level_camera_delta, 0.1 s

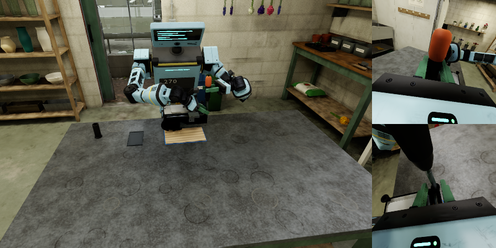R 117 619 1110, 82 56 9, 11 0 -99, 32. L 111 480 1105, -93 0 -37, -37 0 93, 29. Base. Camera 1593, 0 54 84, 100 0 0

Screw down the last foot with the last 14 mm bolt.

R500500500 L500503500501500500471 B500500500
